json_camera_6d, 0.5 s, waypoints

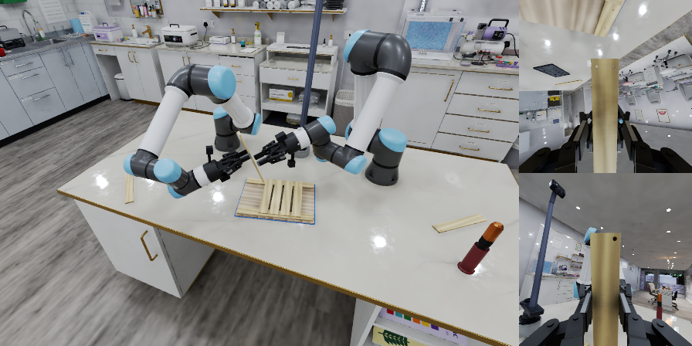R -59 -63 989, 90 -44 -2, 21 47 -86, 36. L 6 -55 1009, -89 45 1, 22 47 -86, 48. Camera 805, -3 -80 -60
{"right": {"position": [-0.059, -0.063, 0.989], "rotation": [-0.386, -0.764, -0.517, 0.212, 0.472, -0.855], "gripper": 0.036}, "left": {"position": [0.006, -0.055, 1.009], "rotation": [0.390, 0.763, 0.516, 0.221, 0.466, -0.857], "gripper": 0.048}}

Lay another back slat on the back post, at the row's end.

{"right": {"position": [-0.059, -0.064, 0.989], "rotation": [-0.386, -0.763, -0.518, 0.212, 0.473, -0.855], "gripper": 0.032}, "left": {"position": [-0.002, -0.051, 1.011], "rotation": [0.389, 0.763, 0.517, 0.222, 0.467, -0.856], "gripper": 0.048}}
